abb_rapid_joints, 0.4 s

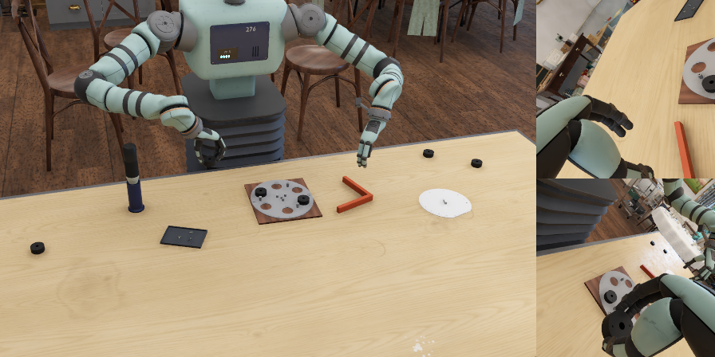R joints 53 62 -49 105 131 -83 -33, 421 -170 172, -2 0 -100, -20 98 1, 30, tips 12 18 104, 20 60 105, 5 61 105. L joints 34 56 -21 102 91 -79 15, 516 265 161, 0 1 -100, -76 64 0, 46, tips 13 -10 105, 20 -68 106, 5 -69 106. Torso joints 264. Base. Camera 1901 -444 1050, -81 24 -53, 28 96 2
T_ROB_R: MoveAbsJ [53.5,62.0,-48.6,104.9,130.5,-83.5,-32.8], vmax, fine, tool0;
T_ROB_R: g_MoveTo 30.0;
T_ROB_R: Set_thumb [12.2,18.1,104.4];
T_ROB_R: Set_index [19.6,59.9,105.1];
T_ROB_R: Set_middle [5.1,61.4,105.2];
T_ROB_L: MoveAbsJ [34.3,56.1,-21.3,102.0,90.6,-79.1,14.6], vmax, fine, tool0;
T_ROB_L: g_MoveTo 46.3;
T_ROB_L: Set_thumb [12.6,-9.8,104.8];
T_ROB_L: Set_index [19.7,-68.4,105.7];
T_ROB_L: Set_middle [5.4,-68.9,105.7];
Set_torso [263.6];
Set_base [0.0,0.0,0.0];

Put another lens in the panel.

T_ROB_R: MoveAbsJ [58.8,48.0,-55.1,101.9,127.4,-86.9,-32.9], vmax, fine, tool0;
T_ROB_R: g_MoveTo 15.4;
T_ROB_R: Set_thumb [12.3,25.9,102.8];
T_ROB_R: Set_index [19.8,57.1,104.6];
T_ROB_R: Set_middle [5.0,57.5,104.1];
T_ROB_L: g_MoveTo 46.4;
T_ROB_L: Set_thumb [12.8,-9.6,104.8];
T_ROB_L: Set_index [19.7,-67.9,105.7];
T_ROB_L: Set_middle [5.3,-68.4,105.7];
